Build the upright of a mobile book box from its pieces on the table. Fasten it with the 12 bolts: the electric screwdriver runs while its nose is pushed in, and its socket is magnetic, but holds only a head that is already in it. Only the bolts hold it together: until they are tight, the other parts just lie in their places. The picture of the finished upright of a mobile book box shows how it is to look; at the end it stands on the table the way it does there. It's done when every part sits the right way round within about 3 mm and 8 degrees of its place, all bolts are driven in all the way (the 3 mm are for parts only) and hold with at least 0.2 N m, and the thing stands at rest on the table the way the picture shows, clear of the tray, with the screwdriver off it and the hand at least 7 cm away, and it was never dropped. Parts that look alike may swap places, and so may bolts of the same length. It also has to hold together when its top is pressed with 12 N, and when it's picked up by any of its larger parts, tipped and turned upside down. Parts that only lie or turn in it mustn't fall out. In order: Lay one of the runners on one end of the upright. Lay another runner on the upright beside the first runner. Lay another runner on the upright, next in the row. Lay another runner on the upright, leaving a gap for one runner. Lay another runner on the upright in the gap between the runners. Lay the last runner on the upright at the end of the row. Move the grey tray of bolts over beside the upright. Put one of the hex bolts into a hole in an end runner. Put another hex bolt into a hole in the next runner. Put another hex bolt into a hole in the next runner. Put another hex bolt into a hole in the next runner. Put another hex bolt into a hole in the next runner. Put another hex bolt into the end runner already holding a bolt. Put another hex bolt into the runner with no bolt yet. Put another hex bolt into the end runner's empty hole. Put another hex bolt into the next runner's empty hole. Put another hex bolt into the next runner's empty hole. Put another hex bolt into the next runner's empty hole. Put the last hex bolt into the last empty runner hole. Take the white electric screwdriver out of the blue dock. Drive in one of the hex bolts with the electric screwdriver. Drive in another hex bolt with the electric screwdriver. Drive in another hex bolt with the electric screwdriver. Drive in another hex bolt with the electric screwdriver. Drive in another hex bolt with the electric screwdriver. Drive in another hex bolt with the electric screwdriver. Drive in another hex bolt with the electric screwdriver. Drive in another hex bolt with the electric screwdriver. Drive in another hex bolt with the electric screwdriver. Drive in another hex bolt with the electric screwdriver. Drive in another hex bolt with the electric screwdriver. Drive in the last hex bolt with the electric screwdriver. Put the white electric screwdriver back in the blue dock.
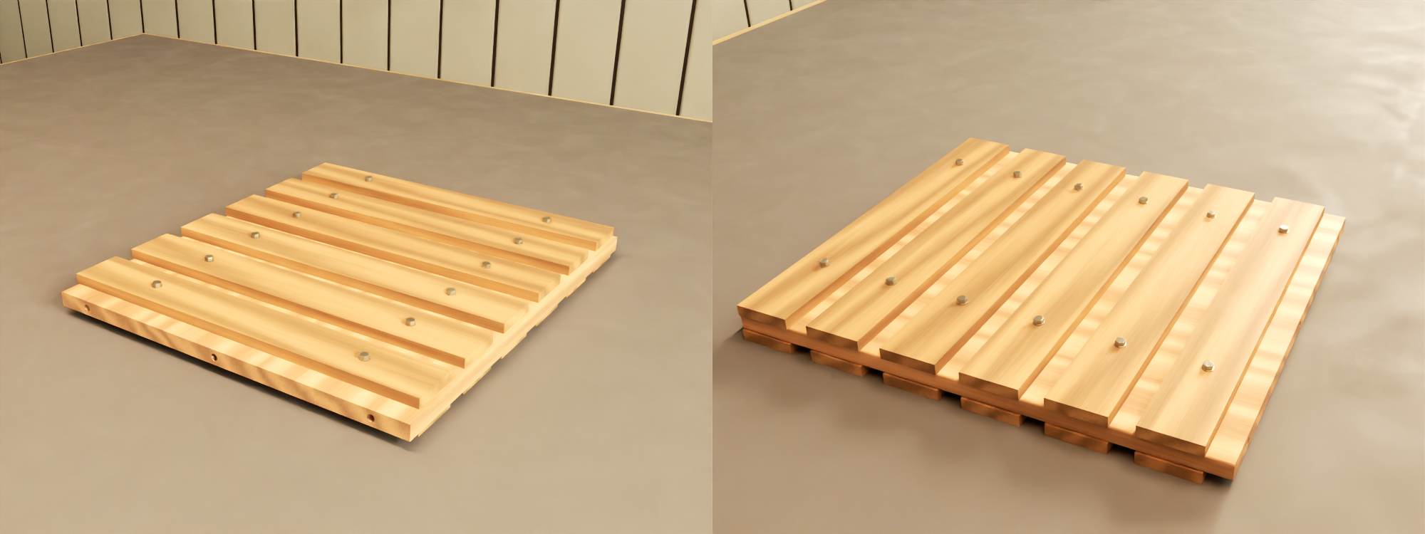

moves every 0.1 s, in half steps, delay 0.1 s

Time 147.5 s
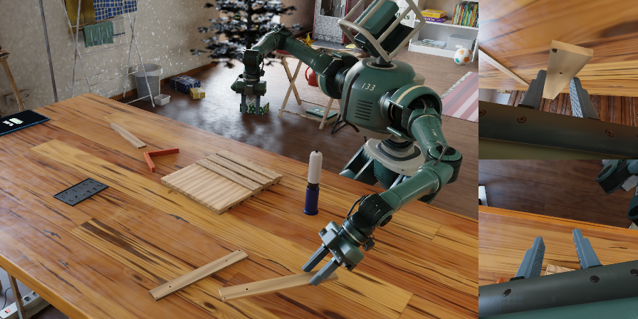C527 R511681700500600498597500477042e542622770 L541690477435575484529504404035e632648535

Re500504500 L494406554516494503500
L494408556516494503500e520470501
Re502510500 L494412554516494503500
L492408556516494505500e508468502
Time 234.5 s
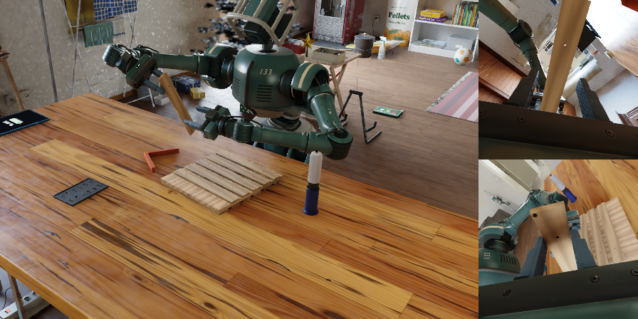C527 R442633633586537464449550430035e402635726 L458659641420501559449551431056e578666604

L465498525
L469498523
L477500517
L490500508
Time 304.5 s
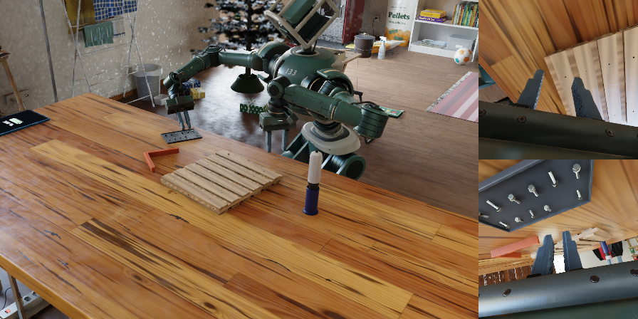C527 R448699702530565430593495536014e470652803 L531680618501600500404501473042e595637580

R498522502498498504500
hold
hold
hold
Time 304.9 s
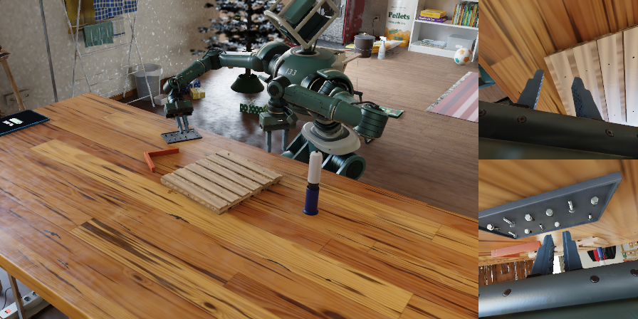C527 R446704703530563428592501539014e471655804 L531680618501600500404501473042e594637580

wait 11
R504506502500498500500
R506512502500496500500
R504514502
R502512500
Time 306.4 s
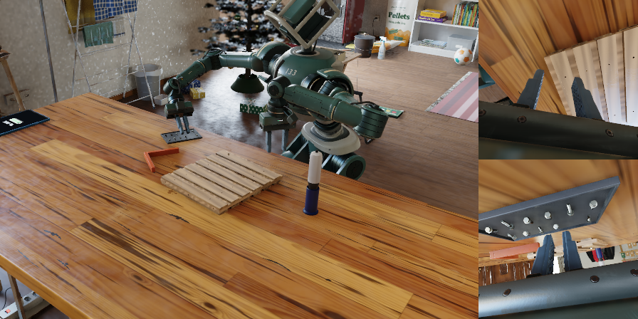C527 R447706703531563429591501541014e471656804 L531680618501600500404501473042e594637580

R500510500
R498508500
R498508500
R500506500
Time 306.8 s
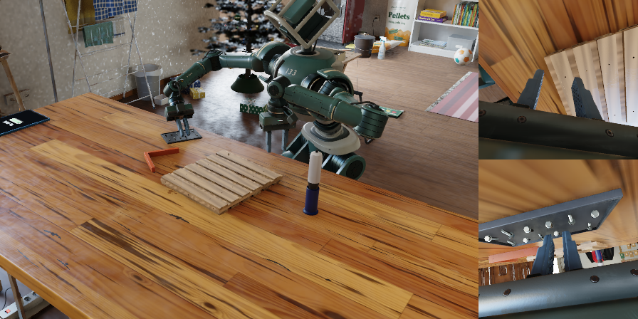C527 R447708704531563429591501541014e471657803 L531680618501600500404501473042e594637580

hold
R500502500500500500486
hold
hold
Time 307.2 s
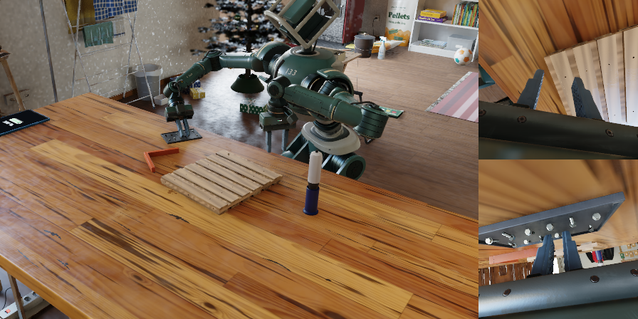C527 R447708703531563429591501541010e471657803 L531680618501600500404501473042e594637580

hold
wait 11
R502496498
R502478498
R504458492498494508500
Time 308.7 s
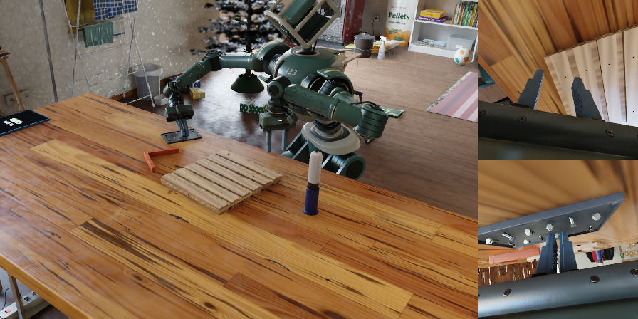C527 R447708703531563429591501541006e471657804 L531680618501600500404501473042e594637580

R513442479495482524500
R522446463492472538500
R528468451490464548500
R532488443488458552500e481492471
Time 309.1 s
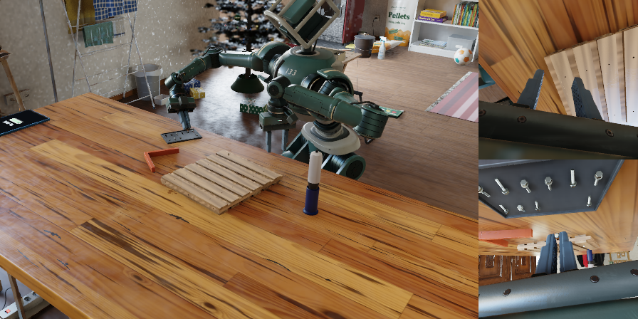C527 R450697699529566431584517551006e470653803 L531680618501600500404501473042e594637580

R536496444488456554500 Le500498500
R536496444490454554500
R536496444492454554500
R534500443492454554500
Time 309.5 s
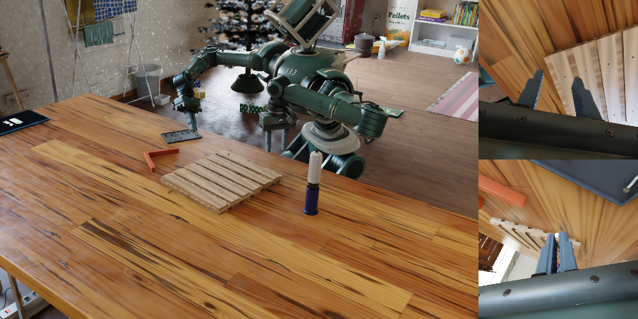C527 R458696687524571433550550571006e466651795 L531680618501600500404501473042e594637580

R534498445492454552500
R534498447494452552500
R532498447496452552500
R532496445498450550500
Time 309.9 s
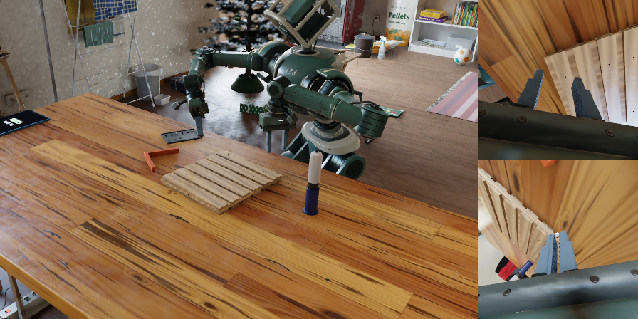C527 R465696675518575437499564577006e462650785 L531680618501600500404501473042e594637580

R534496445498450548500
R534496445500450548500
R536498448500448548500
R534498447500448548500
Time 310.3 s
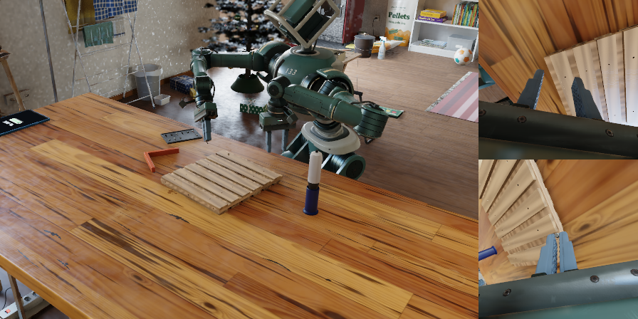C527 R472695663512580442448555565006e459646770 L531680618501600500404501473042e594637580

R532496447502448548500
R532498449504450544500
R528508453504456538500
R520518463503466528500
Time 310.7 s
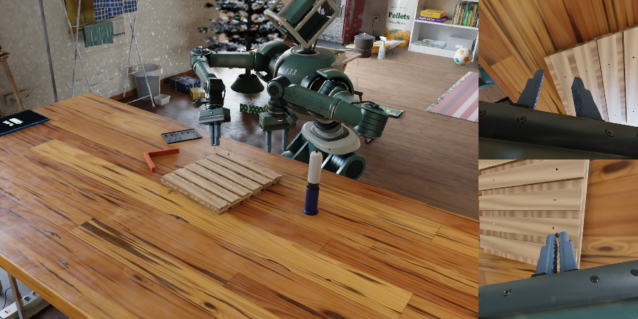C527 R479695652505584446412529537006e459642754 L531680618501600500404501473042e594637580

R511526480501482516500
R504526492500492506500
R500518498
R498510500
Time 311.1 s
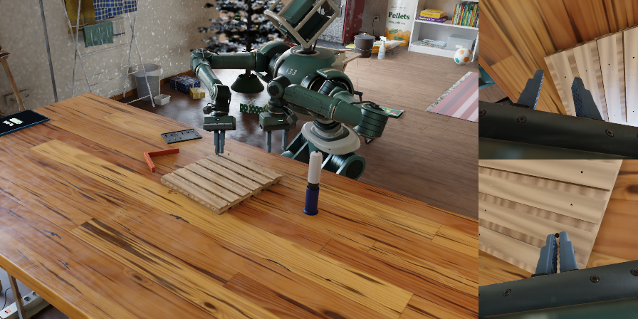C527 R482699646501585448404515522006e460643747 L531680618501600500404501473042e594637580

hold
hold
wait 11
R502502500
R502504500
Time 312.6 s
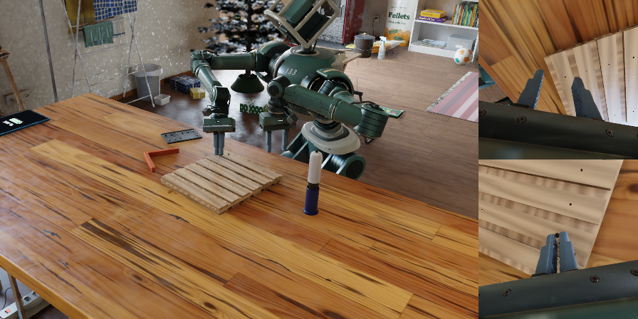C527 R482701646502585448404515522006e460643747 L531680618501600500404501473042e595637580

R502506500
R500506500
R500506500
hold
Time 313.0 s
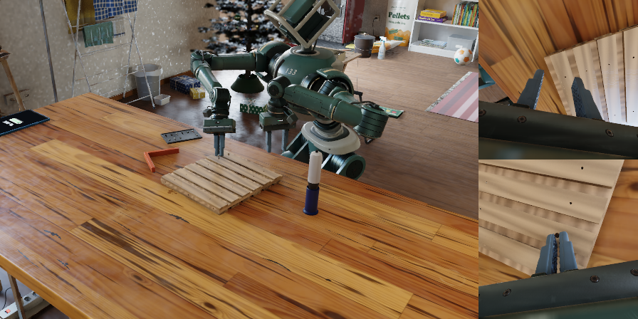C527 R482702646502585448404515522006e460644747 L531680618501600500404501473042e595637580

R500502500
R500502498
hold
R500504500
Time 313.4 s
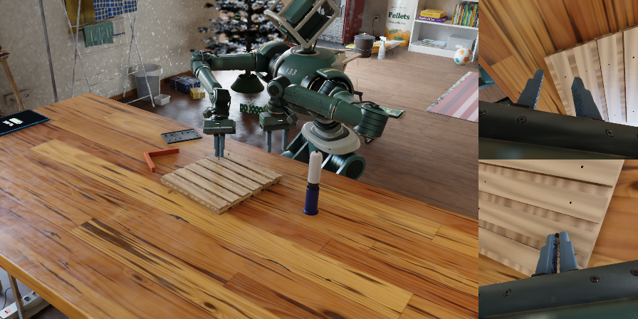C527 R482702646502585448404515522006e460644747 L531680618501600500404501473042e595637580

hold
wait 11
R500500500
R502500502
hold
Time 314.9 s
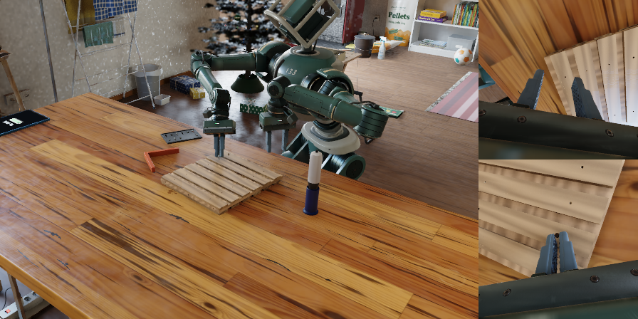C527 R482702646502585448404515522006e460644747 L531680618501600500404501473042e595637580

R500502502
R498502502
hold
R498502500
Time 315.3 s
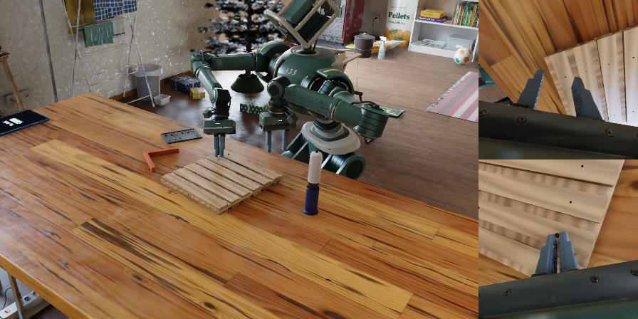C527 R482703647502585447404515522006e460644747 L531680618501600500404501473042e595637580

hold
R500502498
hold
R500502500
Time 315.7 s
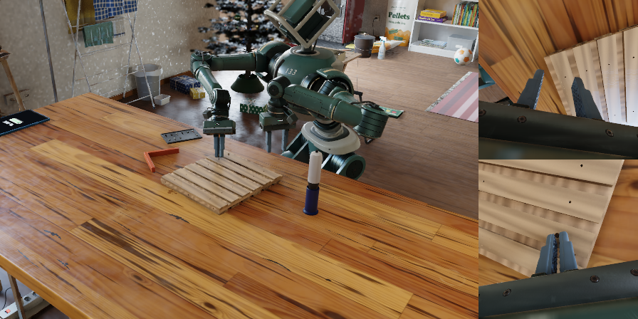C527 R482703646502585448404515522006e460645747 L531680618501600500404501473042e595637580

R500502500
hold
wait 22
R500502500500500500514
R500502500500500500508
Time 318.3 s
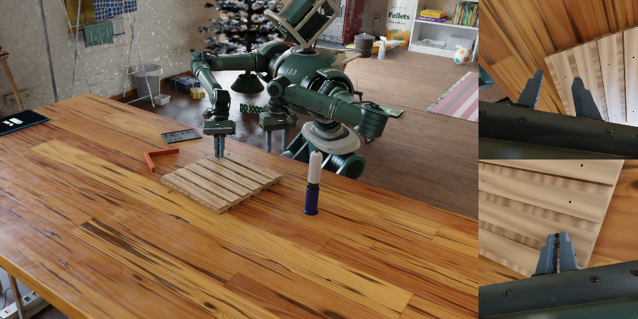C527 R482703646502585448404515522006e460645747 L531680618501600500404501473042e595637580

hold
hold
R500498500
R498480500500502500500
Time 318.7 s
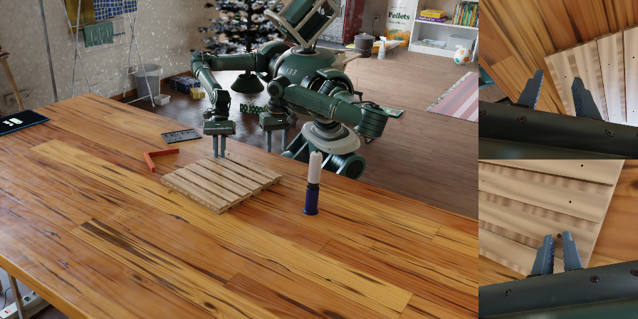C527 R482703646502585448404515522014e460645747 L531680618501600500404501473042e595637580

R494462506500508494500e500476510
R479460521497526480500 Le500500500
R464470538495542466500
R458484548494552458500
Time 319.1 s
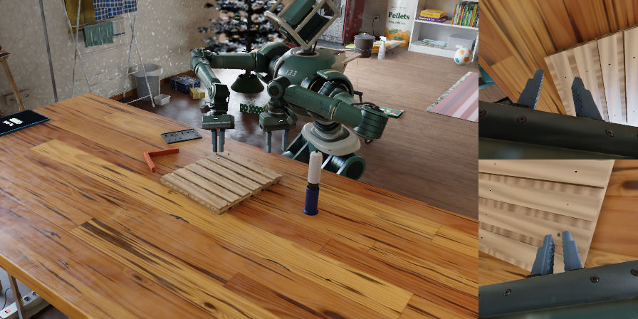C527 R480697648502585447407522531014e459641750 L531680618501600500404501473042e594638580

R456498550496554456500
R456502548496554454500
R458504548498554452500
R458506548498554452500
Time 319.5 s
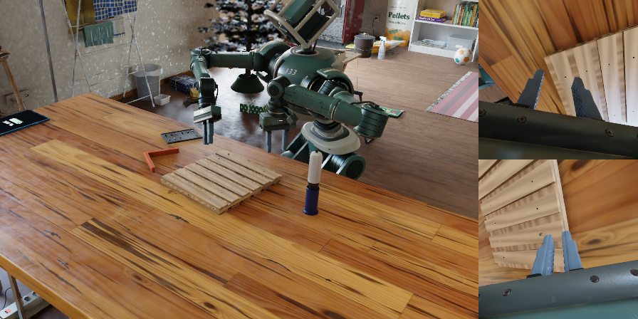C527 R471695659508581442438550561014e458645766 L531680618501600500404501473042e595637580

R456504548498554452500
R454504548500552450500
R454502548500550450500
R456502550502550450500
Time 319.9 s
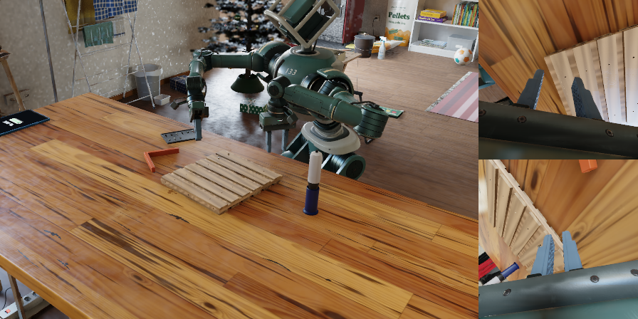C527 R461696670513577437489564576014e460650779 L531680618501600500404501473042e595637580

R456502550502550448500
R456502550504548448500
R456504550504548448500
R456502548504548446500e513500533
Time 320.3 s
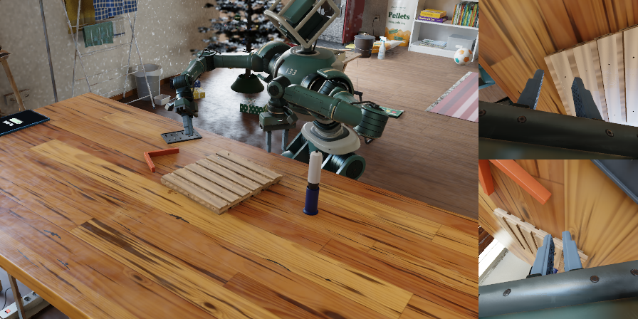C527 R452696680517572433542556571014e464653790 L531680618501600500404501473042e595637580

R458502546504546446500 Le500498500
R456500546506544446500
R458504548508542446500
R462520542508538452500
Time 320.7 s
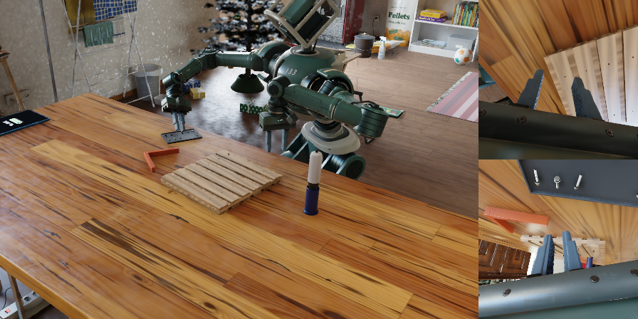C527 R442696691521567429582528550014e466652796 L531680618501600500404501473042e595637580

R471532531506530462500
R483536517503516478500
R494530508
R498516502
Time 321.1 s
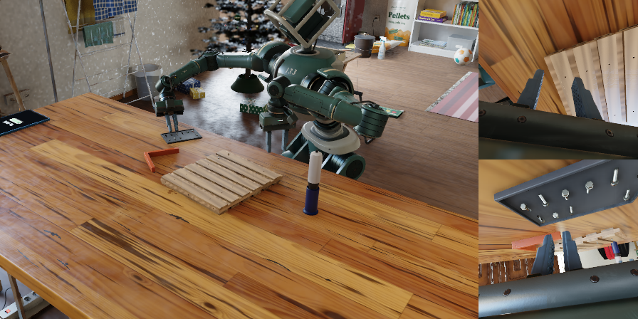C527 R436702698524563426595500531014e467655797 L531680618501600500404501473042e595637580

R500506500
hold
hold
R500500500500502500500
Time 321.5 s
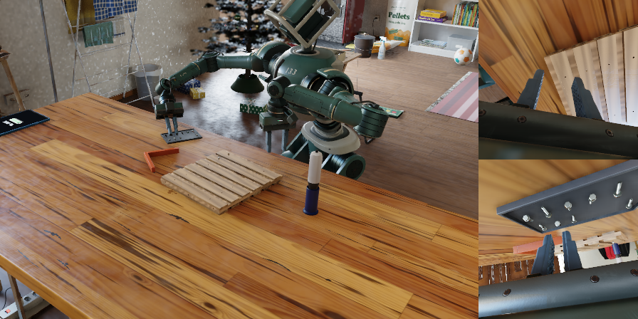C527 R436704698524563426595500531014e467656797 L531680618501600500404501473042e595637580

hold
R500500500500500500500
hold
hold
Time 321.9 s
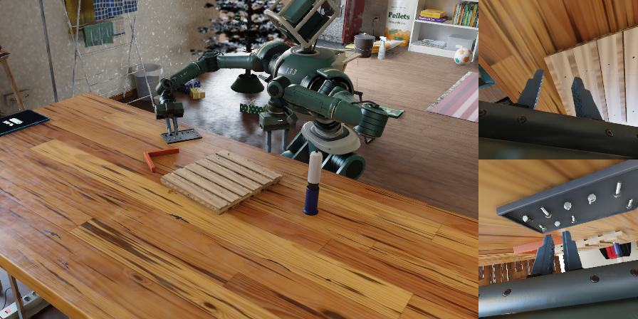C527 R436704698524563426595500531014e467656797 L531680618501600500404501473042e595637580

hold
hold
hold
R502504502
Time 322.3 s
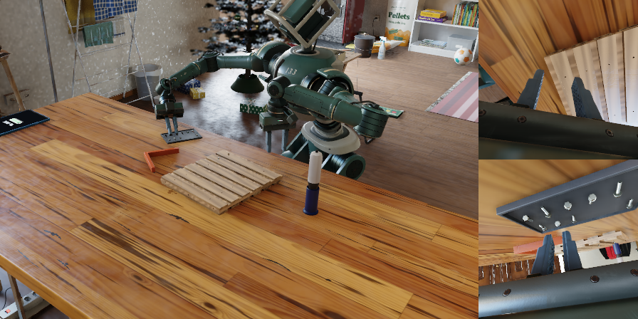C527 R436704698524563426595500531014e467656797 L531680618501600500404501473042e595637580

R506510504
R506514504
R502514502
R500512500
